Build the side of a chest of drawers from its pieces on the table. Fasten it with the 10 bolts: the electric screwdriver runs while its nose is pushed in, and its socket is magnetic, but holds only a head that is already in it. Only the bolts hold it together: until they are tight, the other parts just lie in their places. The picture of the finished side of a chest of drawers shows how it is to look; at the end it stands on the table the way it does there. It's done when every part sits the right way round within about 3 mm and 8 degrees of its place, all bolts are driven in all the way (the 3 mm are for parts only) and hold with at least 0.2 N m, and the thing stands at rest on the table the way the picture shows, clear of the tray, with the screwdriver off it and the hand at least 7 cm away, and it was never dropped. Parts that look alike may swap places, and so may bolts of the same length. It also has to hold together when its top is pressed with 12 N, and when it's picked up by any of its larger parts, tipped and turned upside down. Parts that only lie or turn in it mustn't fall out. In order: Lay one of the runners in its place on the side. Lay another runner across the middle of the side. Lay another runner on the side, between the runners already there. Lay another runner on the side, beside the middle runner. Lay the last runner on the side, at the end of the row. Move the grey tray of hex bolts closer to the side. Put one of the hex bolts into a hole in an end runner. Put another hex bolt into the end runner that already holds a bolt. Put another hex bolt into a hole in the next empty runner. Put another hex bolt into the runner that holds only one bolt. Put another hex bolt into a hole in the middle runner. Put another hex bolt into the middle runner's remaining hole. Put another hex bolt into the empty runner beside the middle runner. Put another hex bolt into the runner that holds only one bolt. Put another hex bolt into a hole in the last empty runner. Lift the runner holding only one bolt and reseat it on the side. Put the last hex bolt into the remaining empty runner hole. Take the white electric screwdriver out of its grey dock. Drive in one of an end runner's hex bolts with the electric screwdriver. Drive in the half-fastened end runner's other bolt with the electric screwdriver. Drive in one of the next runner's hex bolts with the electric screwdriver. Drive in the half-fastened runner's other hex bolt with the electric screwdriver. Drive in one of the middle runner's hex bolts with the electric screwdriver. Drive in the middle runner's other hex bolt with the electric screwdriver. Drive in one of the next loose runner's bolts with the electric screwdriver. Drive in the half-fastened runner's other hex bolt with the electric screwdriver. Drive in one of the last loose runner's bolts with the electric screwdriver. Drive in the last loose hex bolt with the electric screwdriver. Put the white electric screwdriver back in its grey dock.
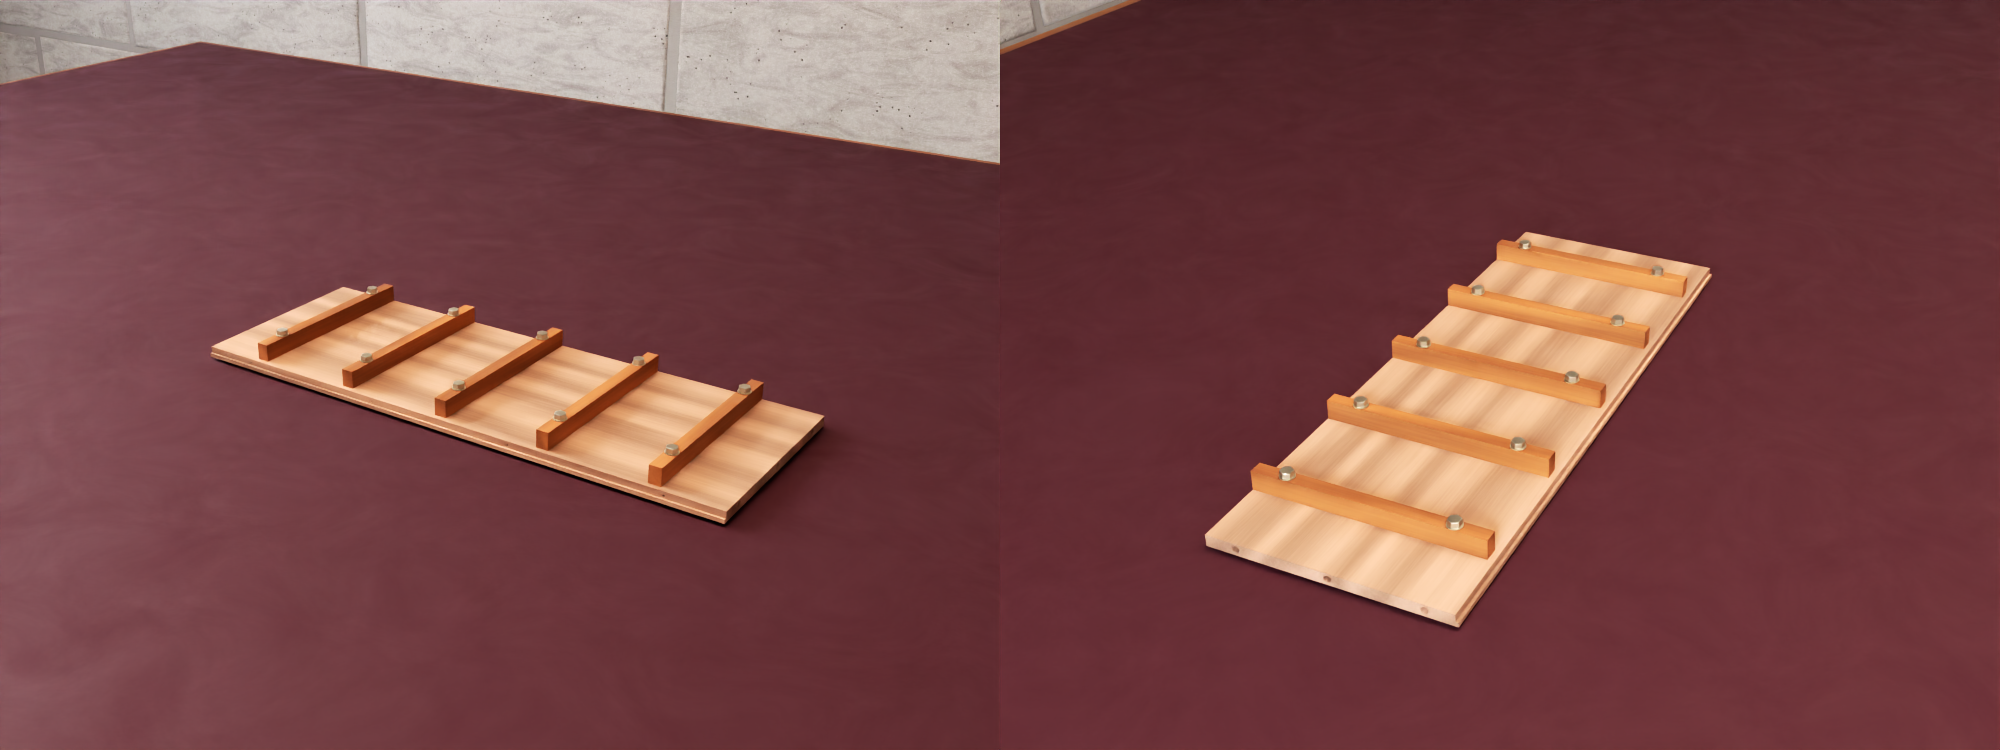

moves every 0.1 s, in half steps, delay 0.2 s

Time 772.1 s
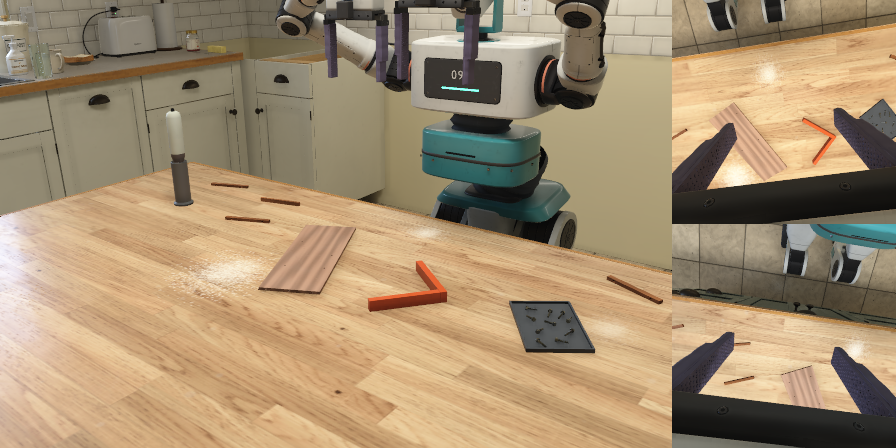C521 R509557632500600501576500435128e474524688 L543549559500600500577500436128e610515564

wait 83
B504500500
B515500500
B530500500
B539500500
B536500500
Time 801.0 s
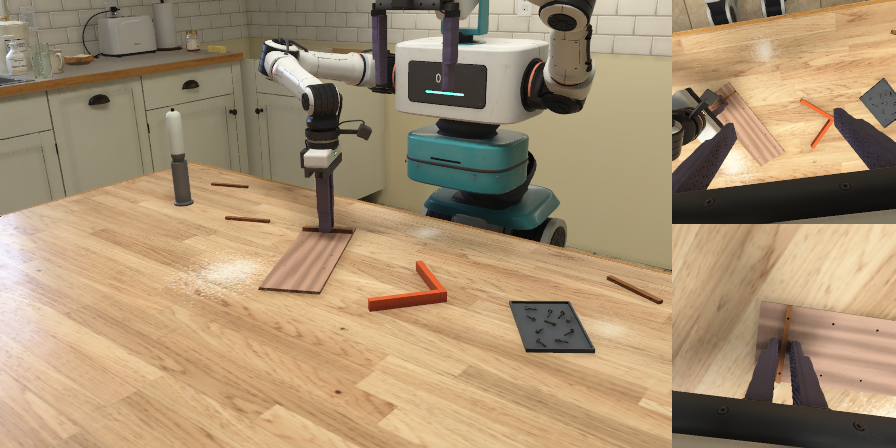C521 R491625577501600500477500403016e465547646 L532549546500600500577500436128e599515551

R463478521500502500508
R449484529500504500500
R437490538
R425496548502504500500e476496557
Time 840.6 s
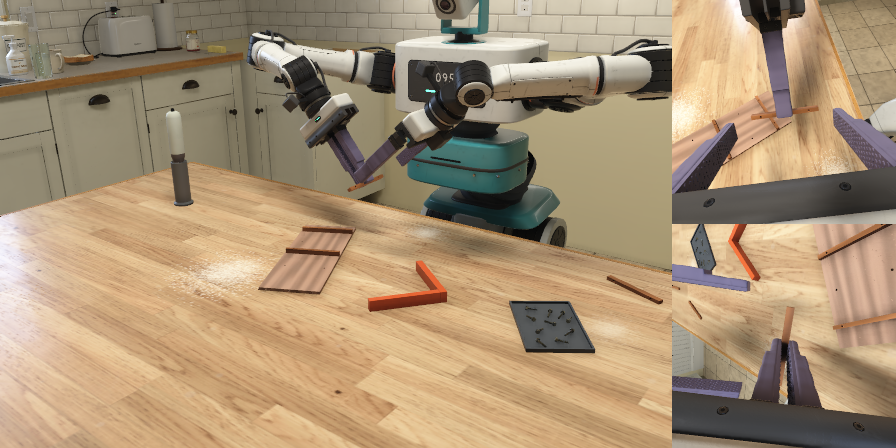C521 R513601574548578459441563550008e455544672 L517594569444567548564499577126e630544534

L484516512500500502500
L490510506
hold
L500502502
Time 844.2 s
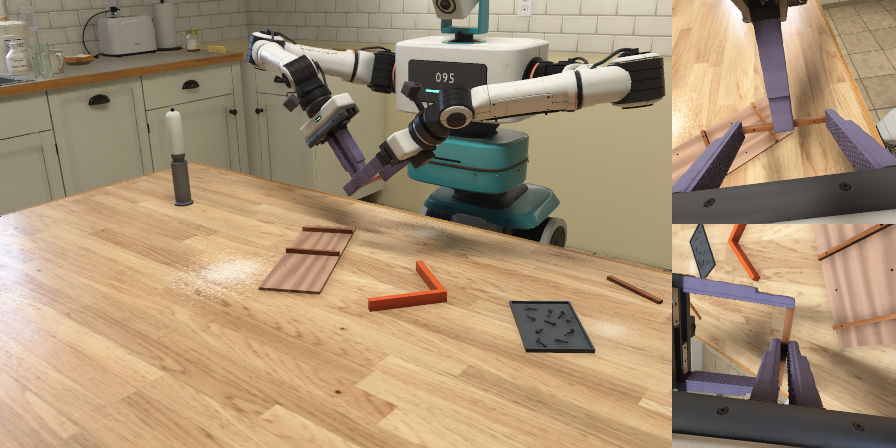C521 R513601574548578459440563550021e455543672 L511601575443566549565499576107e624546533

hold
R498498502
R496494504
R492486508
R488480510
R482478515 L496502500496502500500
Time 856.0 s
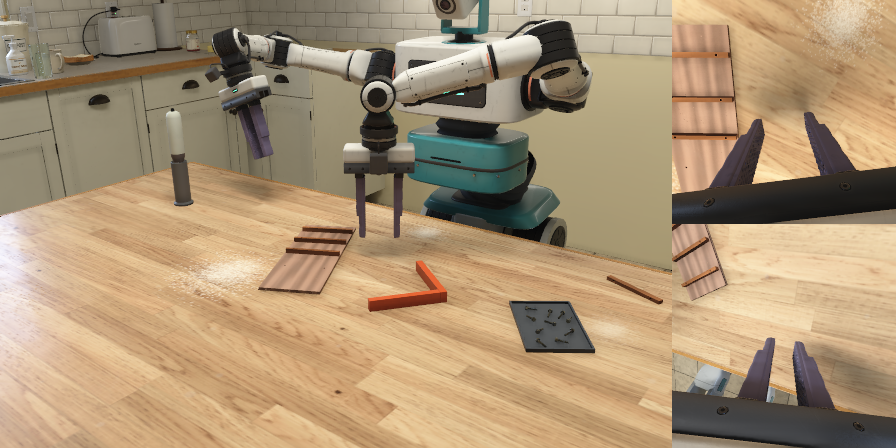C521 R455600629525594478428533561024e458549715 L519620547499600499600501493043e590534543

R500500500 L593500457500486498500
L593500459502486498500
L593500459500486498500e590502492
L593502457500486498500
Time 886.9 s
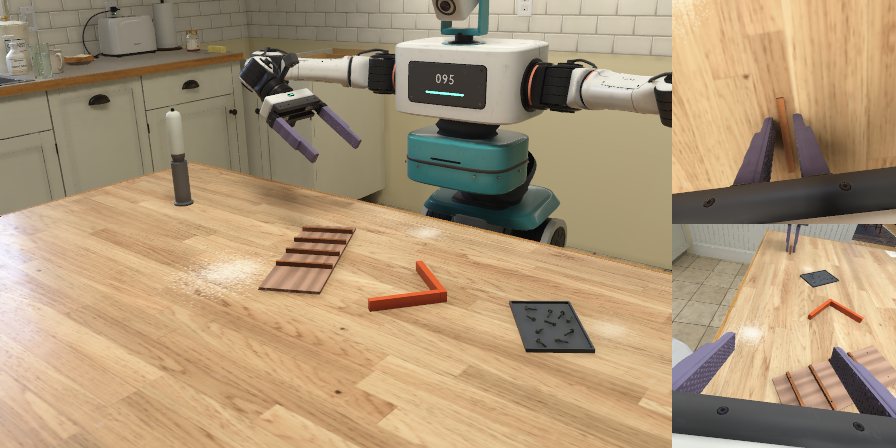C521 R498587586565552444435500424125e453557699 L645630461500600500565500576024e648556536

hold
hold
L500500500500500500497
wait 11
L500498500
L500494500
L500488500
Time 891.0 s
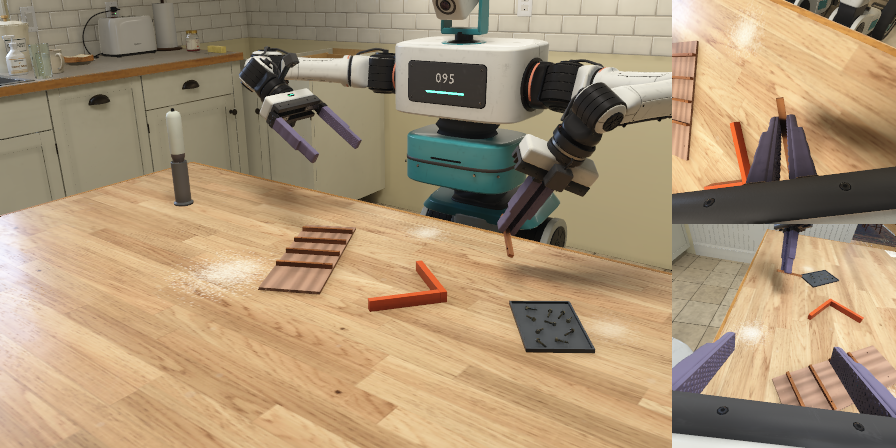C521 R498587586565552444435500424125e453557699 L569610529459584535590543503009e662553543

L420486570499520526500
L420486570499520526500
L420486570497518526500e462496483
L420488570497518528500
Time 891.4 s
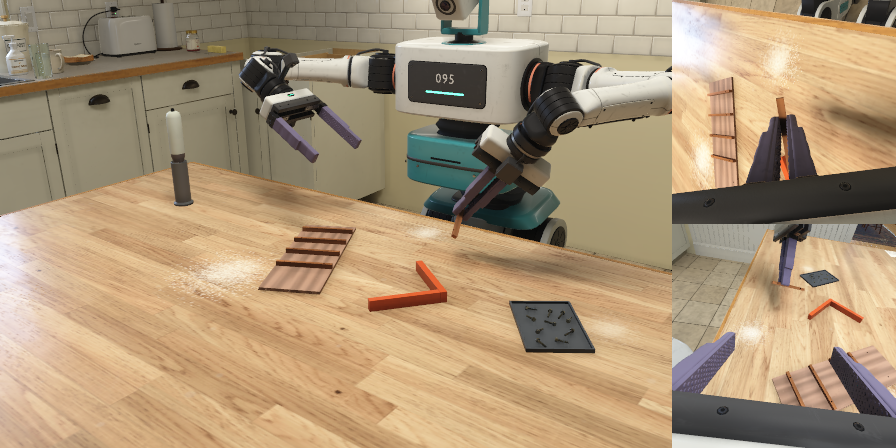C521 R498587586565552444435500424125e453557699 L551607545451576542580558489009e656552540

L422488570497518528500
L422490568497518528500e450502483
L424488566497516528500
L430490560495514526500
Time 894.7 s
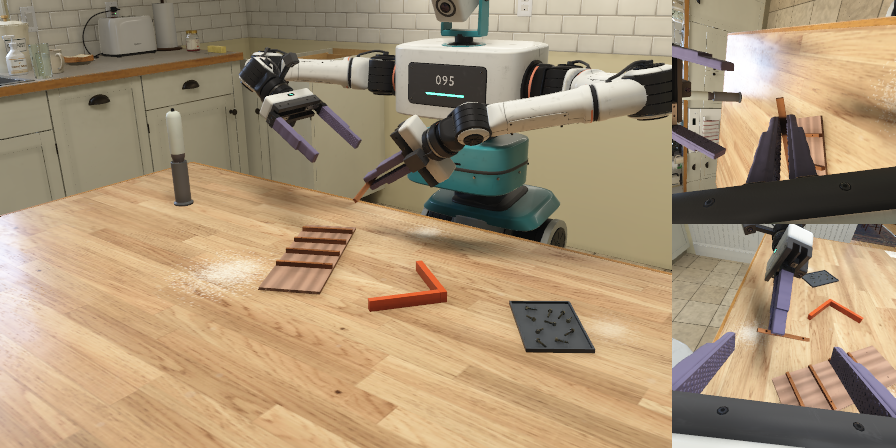C521 R498587586565552444435500424125e453557699 L513601577436554554564577500009e631551533

L494500494559450448500
L494502494561450448500
L494498492561450450500e488472508
L494498492561450450500
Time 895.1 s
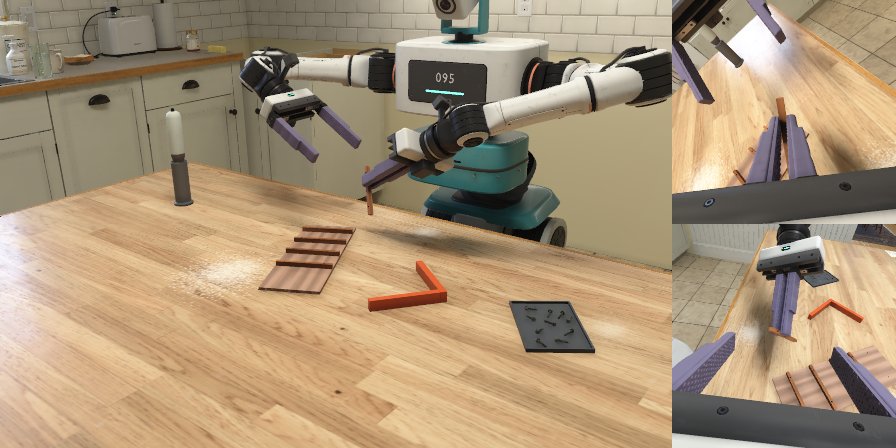C521 R499587586565552444435500424125e453557699 L512601576436553555576535555009e628545533

L492500492561450448500
L492500492561450448500
L494500494561450448500
L494498494561452448500
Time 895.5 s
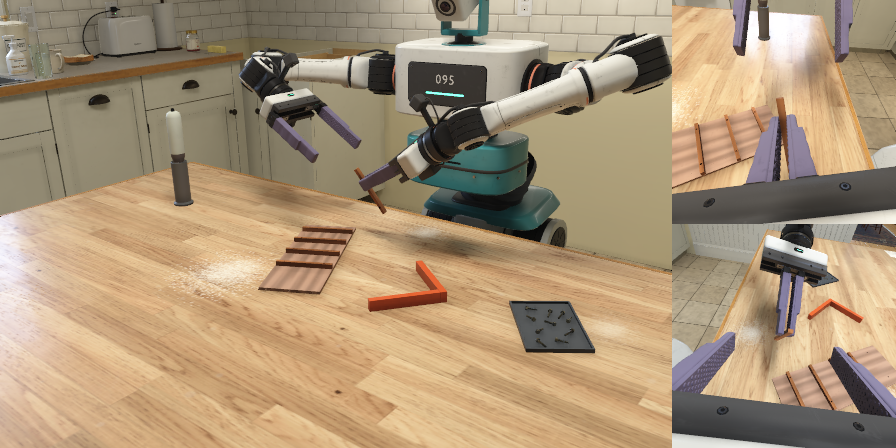C521 R498587586565552444435500424125e453557699 L510601574435552555550475583009e625539535

L494500494561454450500e488492502
L494500494557454452500e494504498
L496500494549462457500
L496500494539470465500e494500500
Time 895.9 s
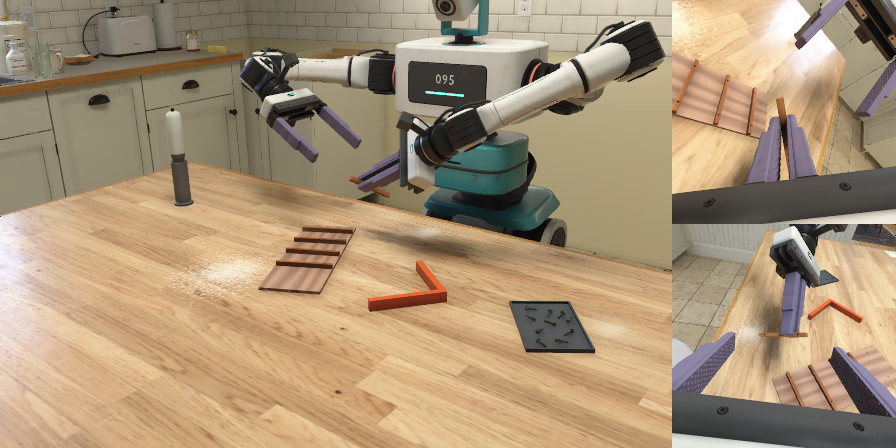C521 R498587586565551444435500424125e453557699 L509601573435551556500426568009e622535536

L496500496527478477500
L498500498516486486500
L500500500508494492500
hold
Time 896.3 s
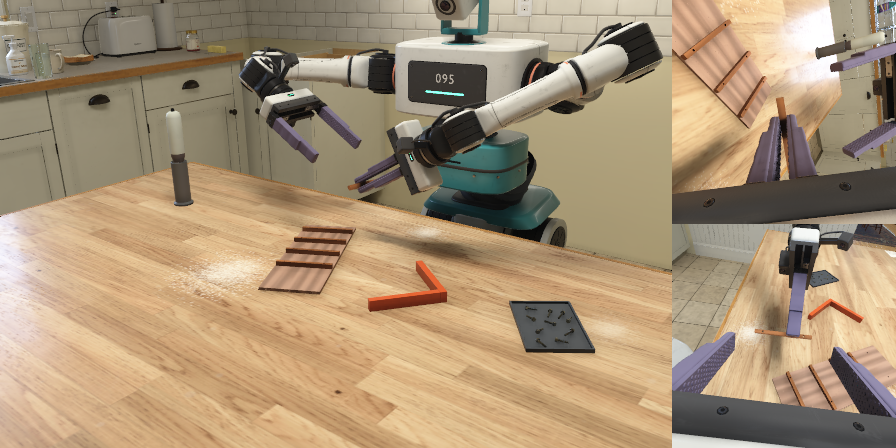C521 R498587586565552444435500424125e453557699 L508601571434551556465414538009e622535536

hold
hold
hold
hold
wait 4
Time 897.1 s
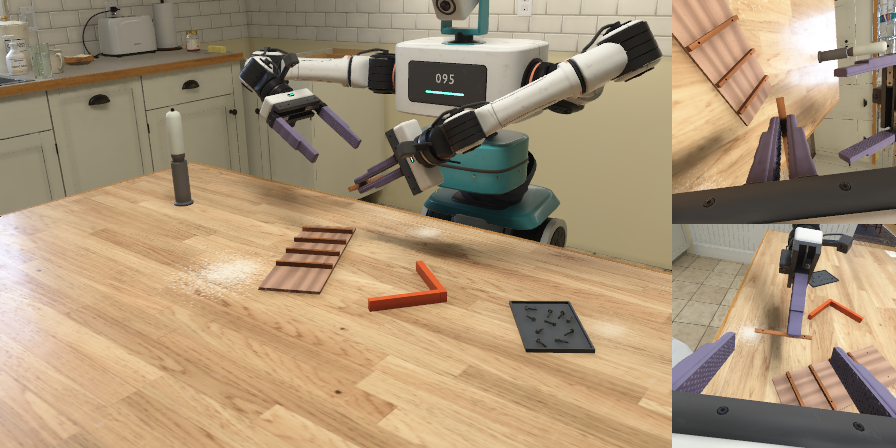C521 R498587586565552444435500424125e453557699 L508601571435551556461414534009e621535536

hold
R504504496
R512510490
R525520479
R539530465502500502500
R545536459
R545536461500500502500
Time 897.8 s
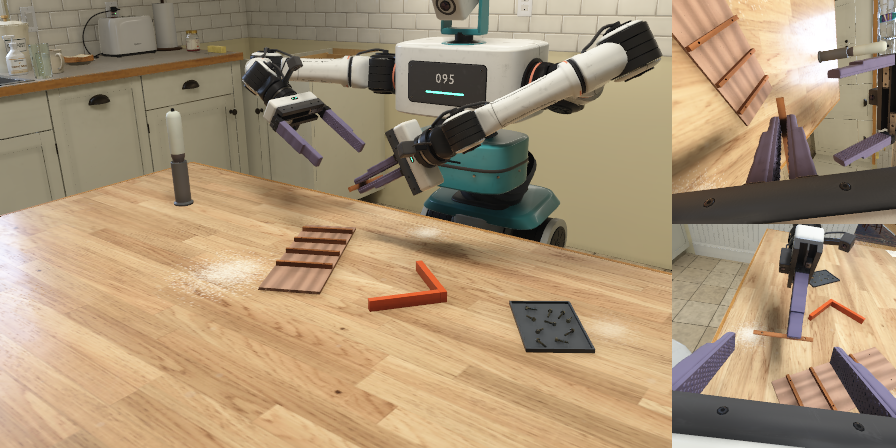C521 R501589584565552444435500424125e453557696 L508601572435551556461414534009e621535536

R537530469500500502500
R527522477
R518516485
R510510490
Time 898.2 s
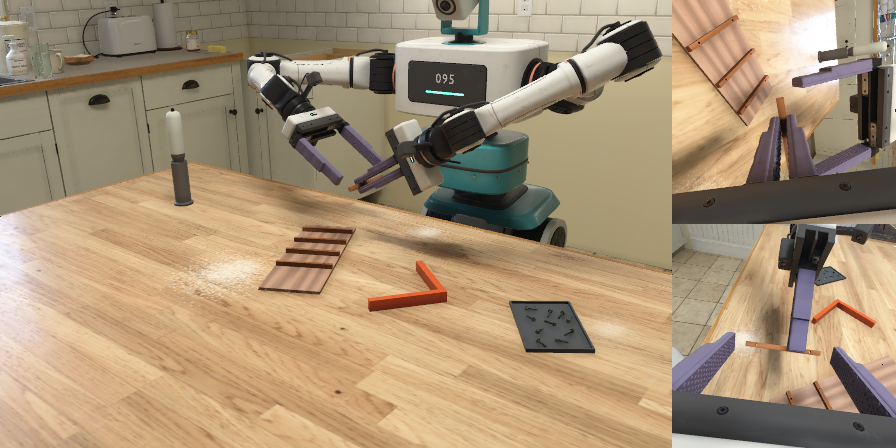C521 R511597576565553445435500424125e452558686 L508601571435551556461414534009e621535536

R506504496
hold
hold
R500500500500500500477
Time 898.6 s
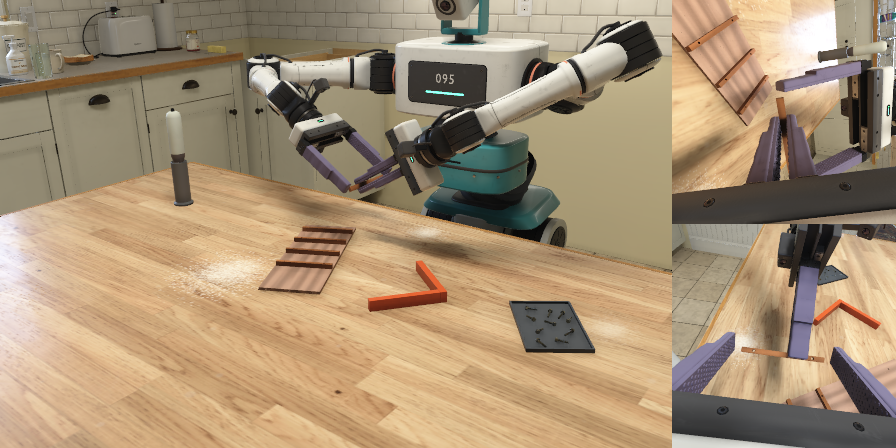C521 R514599573564553445435500424125e452559683 L508601571435551556461414534009e621535536

hold
hold
hold
R500500500500500500493
hold
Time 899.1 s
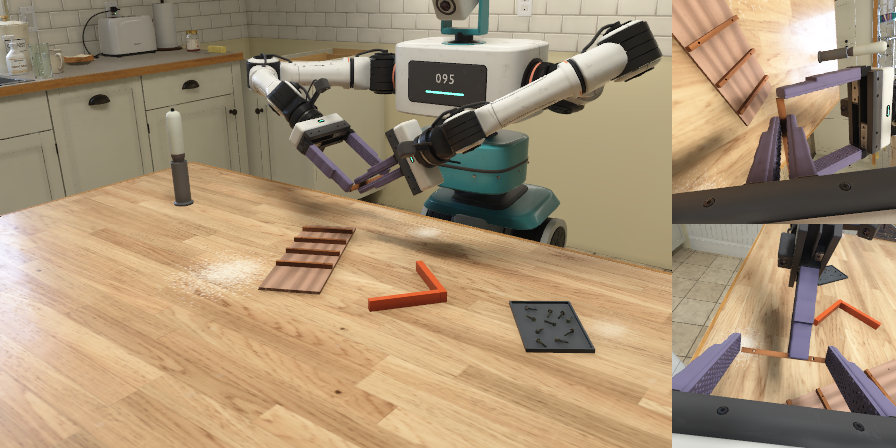C521 R514599573564553445435500424107e452559683 L508601572435551556462414534009e621535536

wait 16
L500500500500500500515
hold
hold
hold
hold
hold
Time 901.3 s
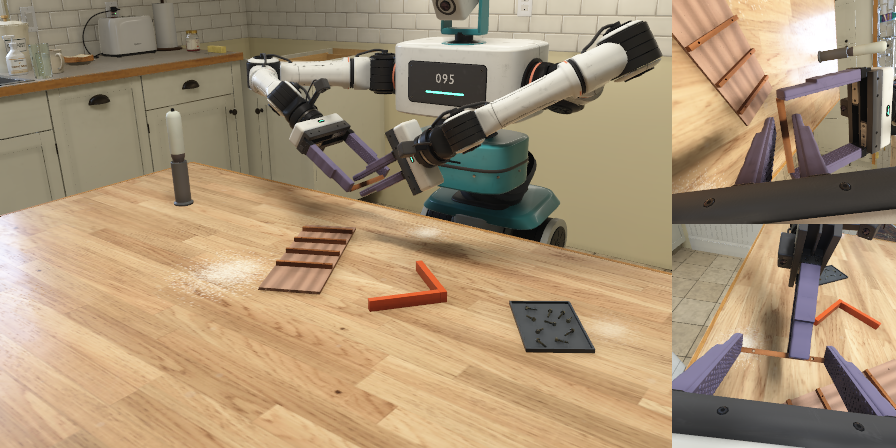C521 R514599573564553445435500424106e452559683 L508601571435551556462414534024e621535536

L500498498
L504496496
L508492492e516506498
L514490488
R498500496502502500500 L520488483
R492502488504504502500 L527486475498500500500e534508499
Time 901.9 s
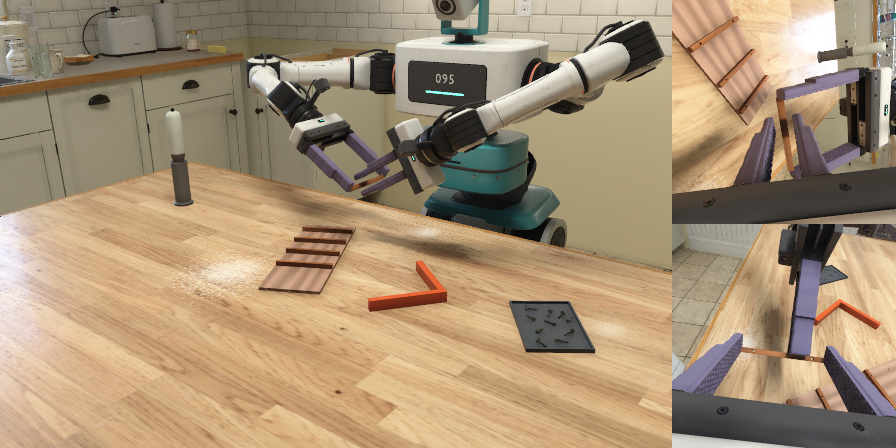C521 R514599573564553445435500424106e452559683 L509600571435551556462414534024e623535536

R485508478510508502500 L535488463494502498500e542514499
R477514463518516504500e505466464 L543492451490504496500e542514501
R467518449522524507500 L550500443484506496487e542516501
R458520435526530509500 L556506434478506493500e540514501
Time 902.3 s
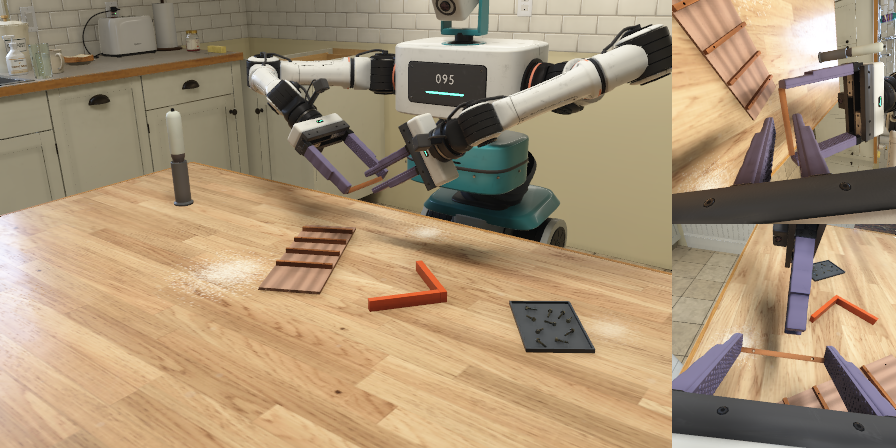C521 R512600570562556445433502426106e452558680 L515597565435553555461415536024e630537536

R450524425530536509500 L560512428476508491500
R446526418530542509500 L562516424474510489500e528510505
R444528418528544511500 L564518424474510489500
R444526418524546513500 L564516422474510489500
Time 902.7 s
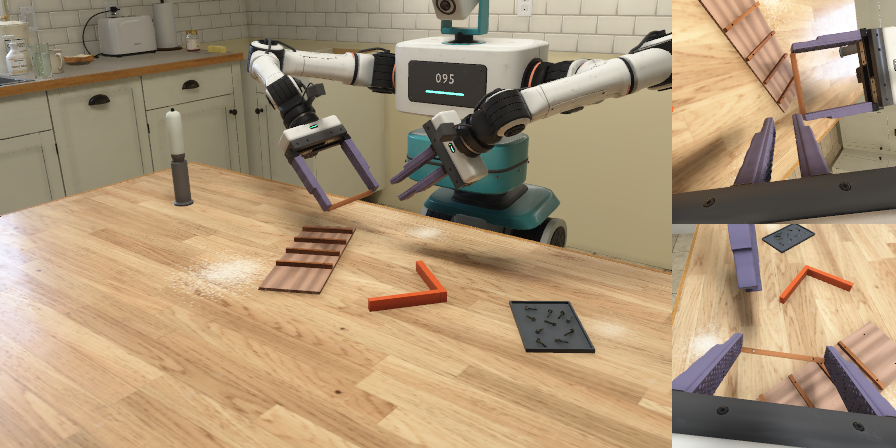C521 R503604557547570446418512444106e456547666 L528598550440564549459423550024e639540537

R444526416522548513500 L564514422472512489500
R444530416518548512500 L564516424472514487500e512506500
R446532418514548514500 L564518424474514487500
R450532427510546514500 L564518422476512487500
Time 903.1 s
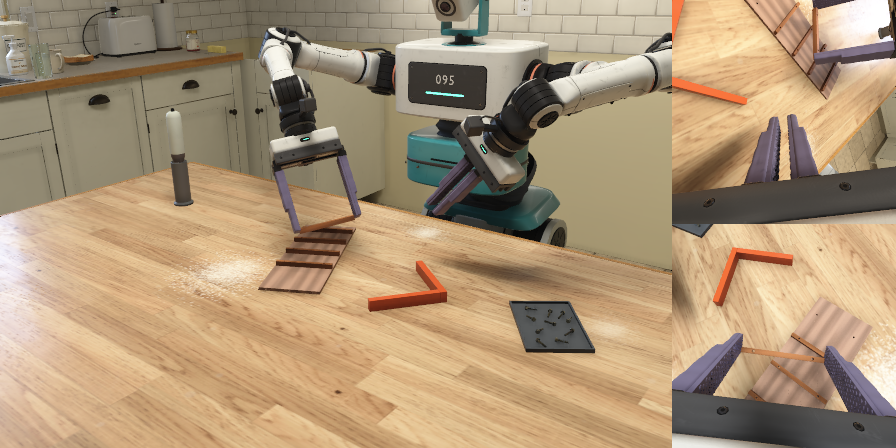C521 R491610538523583449403513478106e468540645 L542602533449577539458439567011e644541538

R460532437506540512500 L564516422476512487500
R467532449504530510500 L562516424476514485500
R477532465502520506500 L562516424476514485500
R487530480500512504500 L562516422476514485500
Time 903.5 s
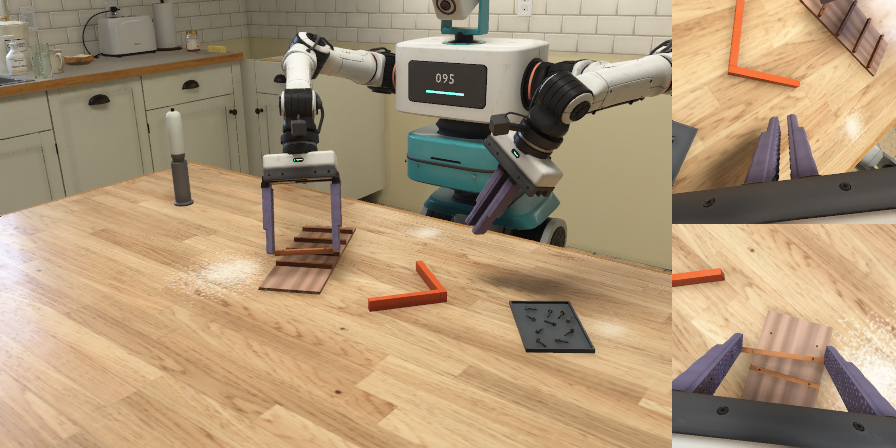C521 R481617522498588453401505512106e484543627 L557606515461588528460456581011e646542538

R494524492500506502500 L562516422476514485500
R498516498 L560518422476516483500
R500510500 L560518422478516483500
L562516426480514483500
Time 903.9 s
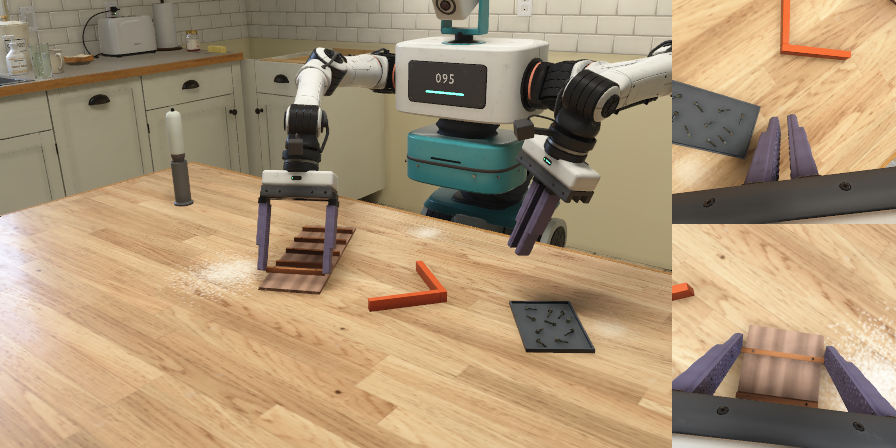C521 R478623516491589455403501522106e492551620 L572609498473595516466475591011e645543538

L558512432482512486500
L546510443484510488500
L533510459488508490500
L523506473492506494500
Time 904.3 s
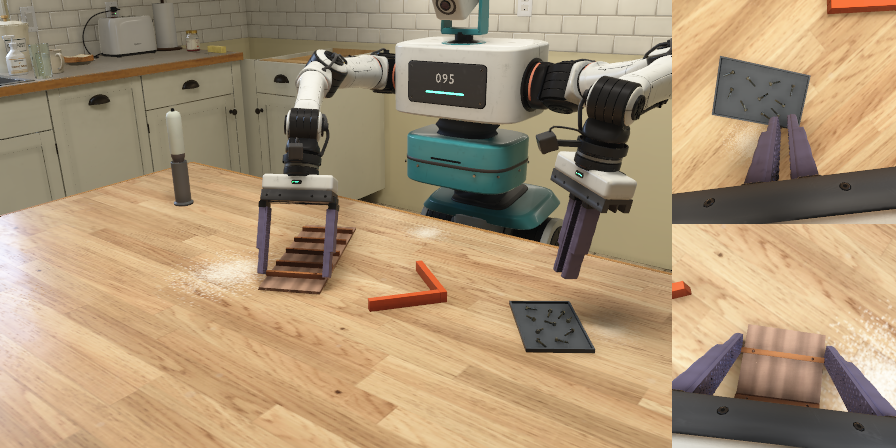C521 R478624516491589455403501523106e492551620 L586613481486599504475493596011e643543537

L512502482494504496500e500510498
L504502492
hold
hold
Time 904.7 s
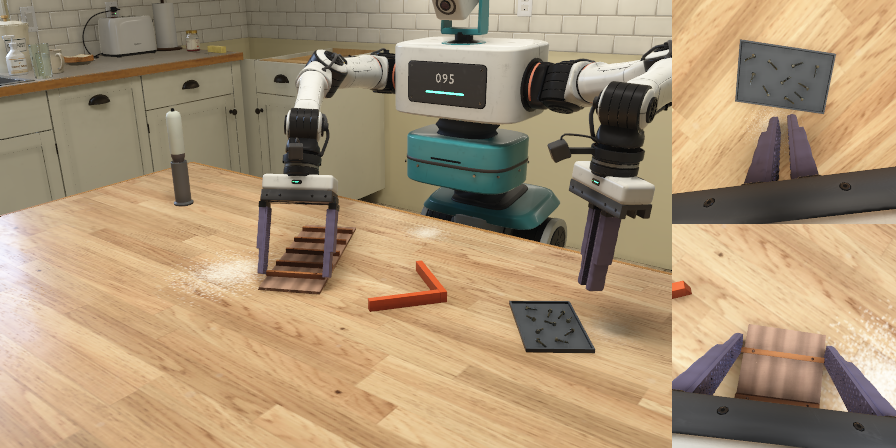C521 R478624516491589455403501522106e492551620 L591614475492600498480500598011e642545536

hold
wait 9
R500504500
R500506500
R500506500
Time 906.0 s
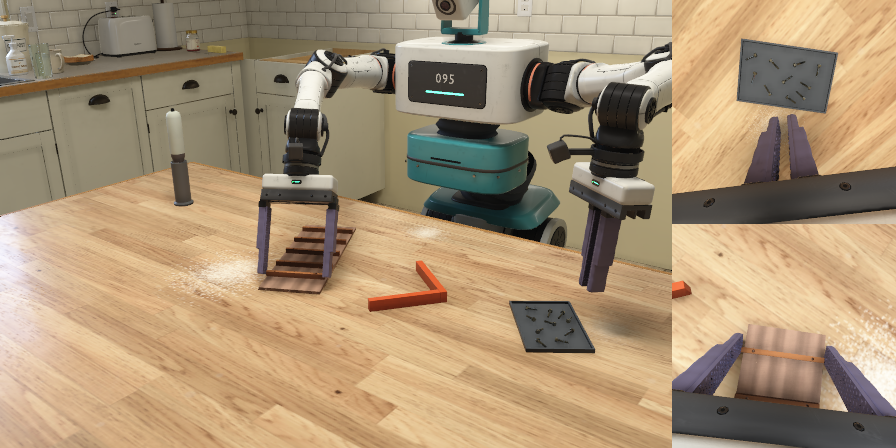C521 R478624516491589455403501522106e492551620 L591614474492600498479501598011e642545536

R500506500
R500506500
hold
hold
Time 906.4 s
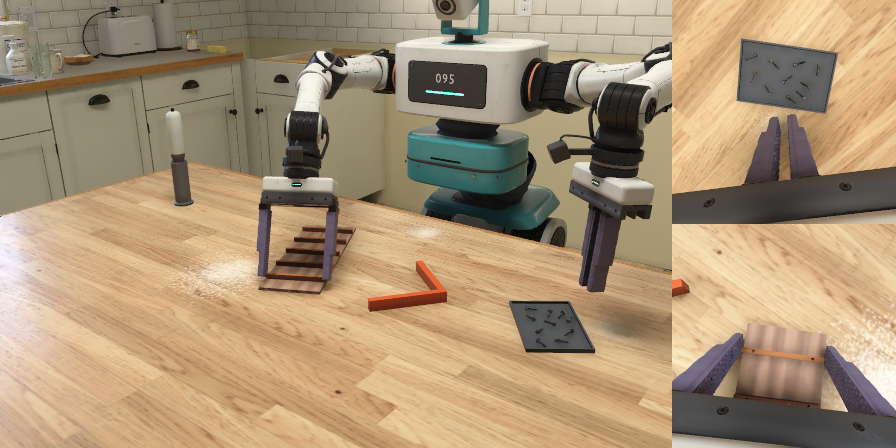C521 R478626516491589455403501522106e492552620 L591614474492600498479501598011e642545536

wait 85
R500502498500500500514 L500500500500498500500
R500502500500500500511 L498500500500492500500
R500500500 L494502500502484500540
R500496500 L488504500502474498540
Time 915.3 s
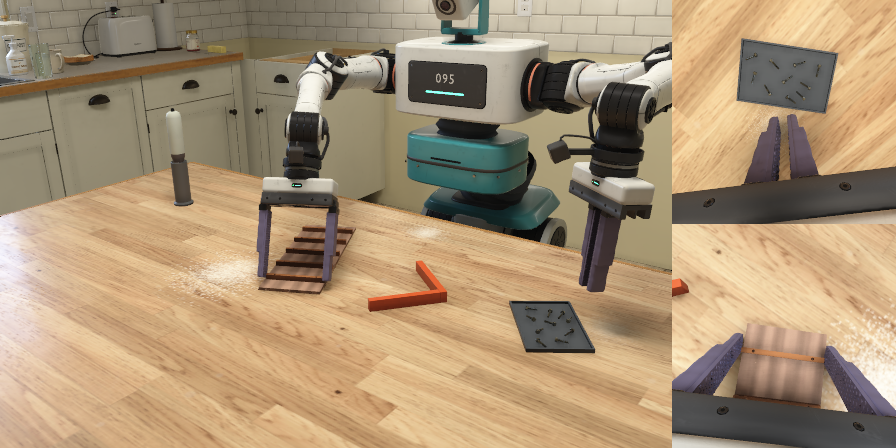C521 R477626516490589455403501522106e492552620 L591614474492600498478501598011e642545536

R500488500 L484506500504462498540
R498478504 L480508499504450498540
R498474510 L478510499504442496540
R493470524502500500500 L476510499504438496540
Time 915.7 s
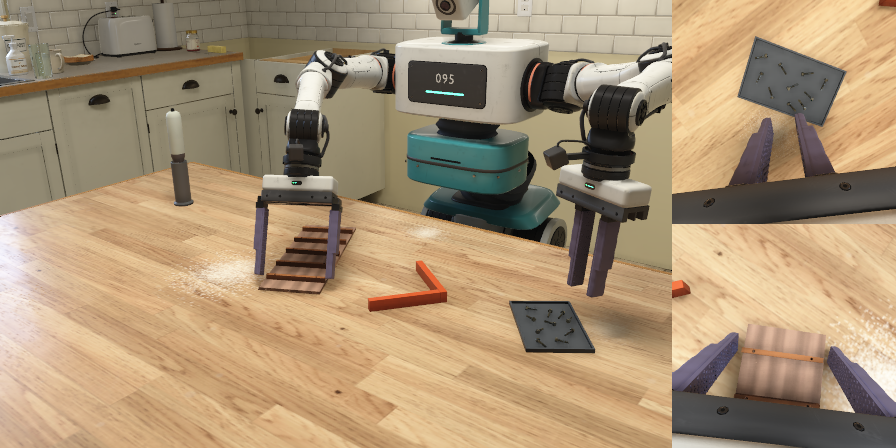C521 R477624517490589455403501522117e492552620 L588615474493600498455499589040e639545535

R489468542 L474510499504436496540
R484472562504500498500 L474512499504436496525e464494497
R482478578506500498500e446450563 L474512499502438496500
R481482592506500498500 L476512499500442498500
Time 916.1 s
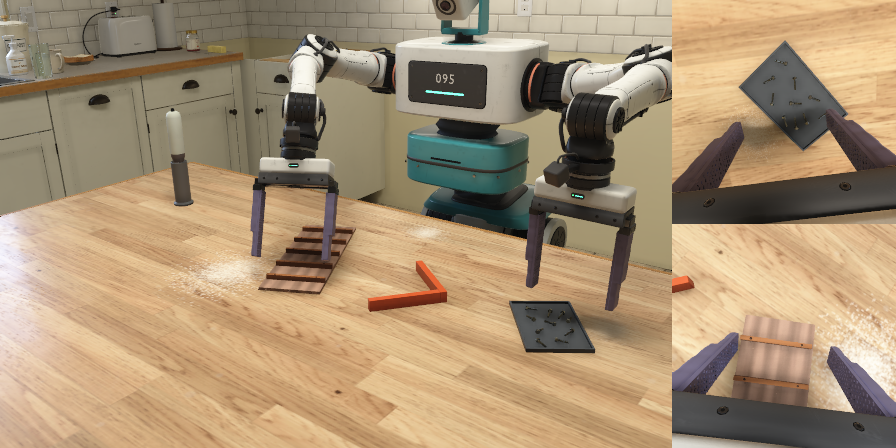C521 R476618524490589456403501523117e486544625 L583618474497600499419498558114e632545534

R481484600508500498500 L480518499500448498500
R479484603508500498500 L486522500502460498500e480518495
R479486603508500498500 L490524500502472498500
R479488603508500496500e460482585 L494524500500484498500
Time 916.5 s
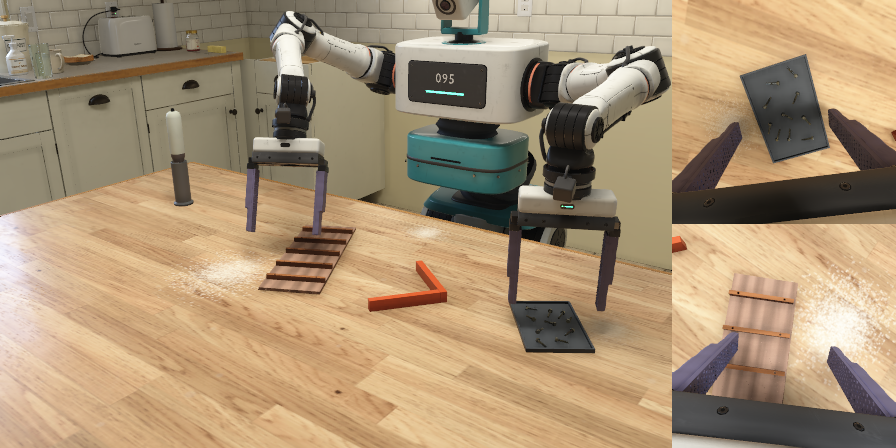C521 R471613544491591459403500523117e475532641 L578621474499600500402499520114e625545533

R479486601508500496500 L496522500498492500500
R479486601508500498500 L498518500
R479484601508500498500e467508591 L500510498500500500500
R479484603508500498500
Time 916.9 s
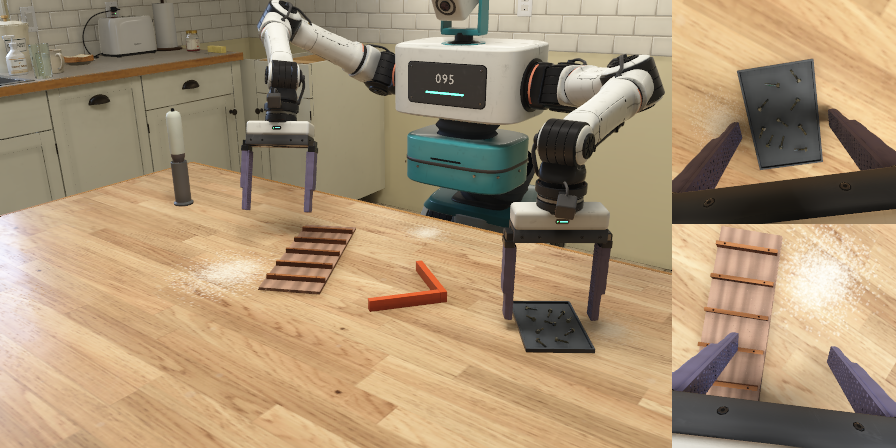C521 R466610567492593463403501523117e466526660 L577626474500600500400500508114e623548532

R477486603508500498500 L500500500
R477484601508500498500e485516592
R477484603510500498500e485534594
R475484603510500498500
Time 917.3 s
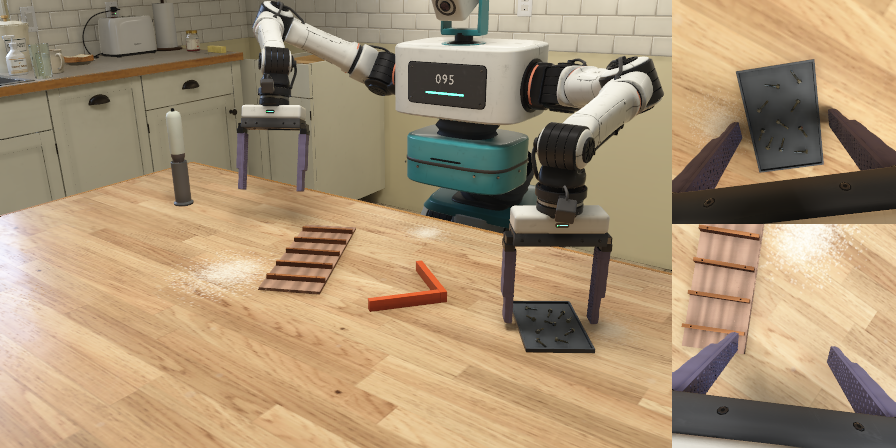C521 R462606589493594467403501523117e460527682 L577627474500600500400500508114e622549532

R475486603508500498500 L500500500
R477486599508500498500
R479488593508500498500e506544574
R482490578508500498500
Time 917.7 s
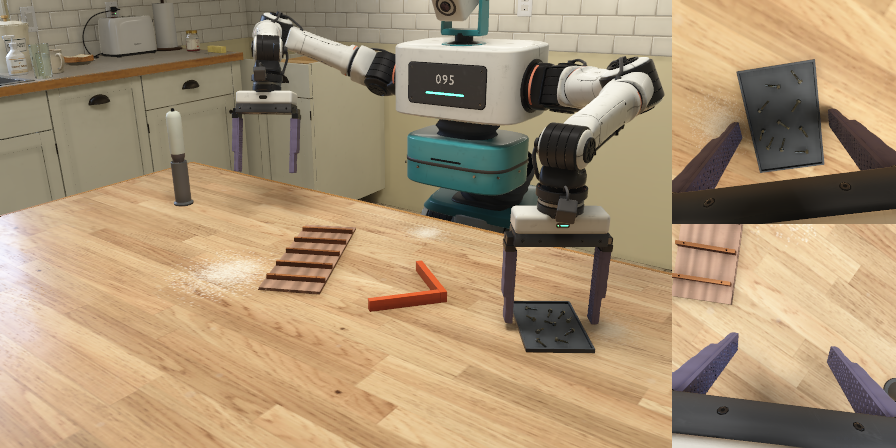C521 R457603612494596472403501523117e459535703 L577627474500600500400500508114e623549532

R484492562
R489492542
R493496526504500500500
hold
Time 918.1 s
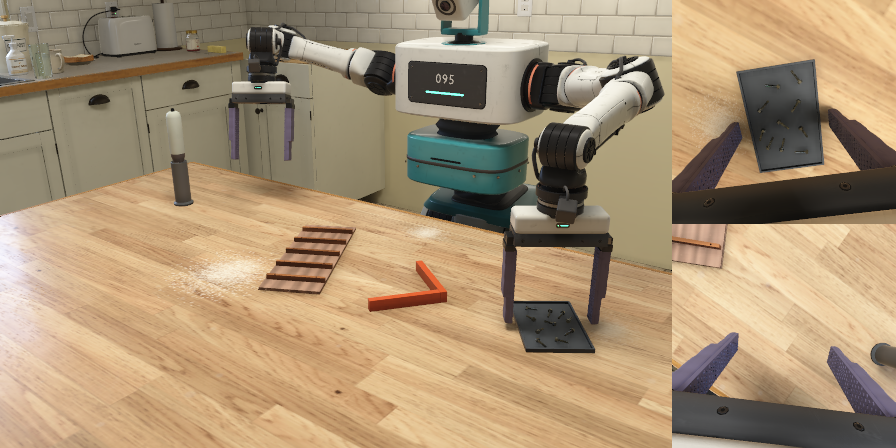C521 R453601627495597475403501523117e460543717 L577627474500600500400500508114e623549532

hold
hold
hold
hold
